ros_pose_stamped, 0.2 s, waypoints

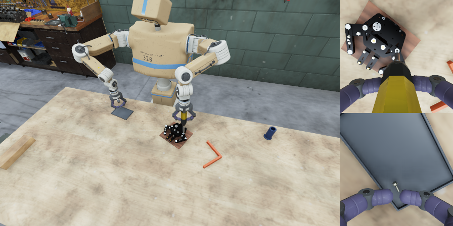R 307 -265 20, 0 0 -100, 70 -72 0, 7, tips 0 -12 130, 0 12 131. L 437 272 171, -1 -1 -100, -26 97 -1, 28, tips 0 23 130, 0 -21 130. Base. Camera 1049 408 916, -64 -23 -73, -29 96 -5
right_pose: {position: {x: 0.3072, y: -0.2647, z: 0.0196}, orientation: {x: 0.927, y: 0.376, z: -0.001, w: 0.000}}
right_gripper: {position: 0.0070}
right_thumb: {thumb_x: 0.0000, thumb_y: -0.0120, thumb_z: 0.1300}
right_index: {index_x: 0.0000, index_y: 0.0115, index_z: 0.1309}
left_pose: {position: {x: 0.4371, y: 0.2717, z: 0.1707}, orientation: {x: 0.131, y: -0.991, z: 0.005, w: 0.007}}
left_gripper: {position: 0.0278}
left_thumb: {thumb_x: 0.0000, thumb_y: 0.0234, thumb_z: 0.1299}
left_index: {index_x: 0.0000, index_y: -0.0210, index_z: 0.1298}
base: {forward: 0.0000, left: 0.0000, turn_left: 0.000}

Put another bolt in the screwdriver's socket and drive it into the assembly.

right_pose: {position: {x: 0.3073, y: -0.2645, z: 0.0197}, orientation: {x: 0.927, y: 0.376, z: -0.001, w: 0.000}}
right_thumb: {thumb_x: 0.0000, thumb_y: -0.0120, thumb_z: 0.1301}
right_index: {index_x: 0.0000, index_y: 0.0113, index_z: 0.1310}
left_pose: {position: {x: 0.4344, y: 0.2710, z: 0.1677}, orientation: {x: 0.131, y: -0.991, z: 0.004, w: 0.007}}
left_gripper: {position: 0.0130}
left_thumb: {thumb_x: 0.0000, thumb_y: 0.0076, thumb_z: 0.1216}
left_index: {index_x: 0.0000, index_y: 0.0023, index_z: 0.1160}
base: {forward: 0.0000, left: -0.0002, turn_left: 0.000}
